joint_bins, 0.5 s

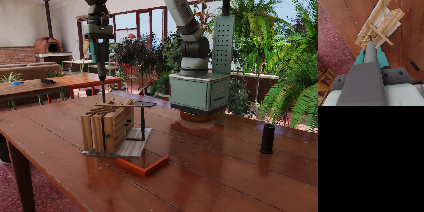R joints -4 36 -15 77 9 69 85, 551 -79 1108, 0 0 -100, -99 11 0, 35. Camera 1039 683 1165, -70 -66 -27, -68 73 -1

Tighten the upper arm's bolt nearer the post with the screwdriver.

127 125 128 138 128 121 128 0
